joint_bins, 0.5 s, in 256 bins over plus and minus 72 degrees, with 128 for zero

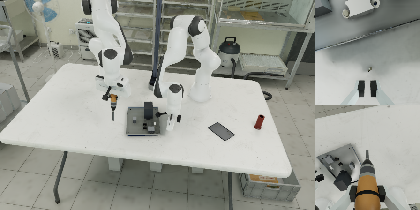R joints -21 2 43 127 -2 57 -147, 535 -169 260, -8 -4 -100, -17 -98 5, 35. L joints 60 26 -28 143 41 18 79, 464 174 35, 0 0 -100, -99 10 0, 10. Camera 1648 196 1075, -80 -8 -60, -13 99 4

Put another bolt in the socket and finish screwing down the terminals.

128 128 128 128 128 128 128 0 124 128 132 128 125 127 115 32
